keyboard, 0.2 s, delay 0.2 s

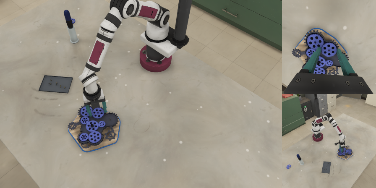R -191 975 575, 0 100 1, 96 0 27, 55. Camera 1024, 0 82 57, 100 0 0

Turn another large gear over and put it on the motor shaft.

> z15
